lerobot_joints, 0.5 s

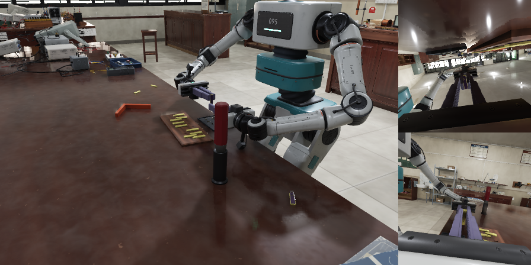R joints 32 45 -57 92 -28 52 -104, 420 -20 124, 0 100 0, 100 0 -1, 12. L joints 28 41 -52 87 -34 56 -104, 420 20 96, 0 -100 0, 100 0 0, 27. Torso joints 318. Base. Camera 1022 988 489, -44 -80 -40, -88 48 0
{"right_j1.pos": 32.5, "right_j2.pos": 45.2, "right_j3.pos": -57.3, "right_j4.pos": 91.8, "right_j5.pos": -28.5, "right_j6.pos": 52.2, "right_j7.pos": -104.0, "right_grip.pos": 9, "left_j1.pos": 27.6, "left_j2.pos": 41.2, "left_j3.pos": -52.2, "left_j4.pos": 87.4, "left_j5.pos": -34.1, "left_j6.pos": 55.6, "left_j7.pos": -104.3, "left_grip.pos": 21, "t1.pos": 318.1, "forward.pos": 0.0, "left.pos": 0.0, "turn_left.pos": 0.0}

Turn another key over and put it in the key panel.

{"right_j1.pos": 54.8, "right_j2.pos": 43.7, "right_j3.pos": -69.0, "right_j4.pos": 85.9, "right_j5.pos": -46.0, "right_j6.pos": 66.1, "right_j7.pos": -86.6, "right_grip.pos": 0, "left_j1.pos": 37.3, "left_j2.pos": 51.0, "left_j3.pos": -54.4, "left_j4.pos": 83.5, "left_j5.pos": -40.7, "left_j6.pos": 68.9, "left_j7.pos": -97.2, "left_grip.pos": 21, "t1.pos": 318.1, "forward.pos": 0.0, "left.pos": 0.0, "turn_left.pos": 0.0}
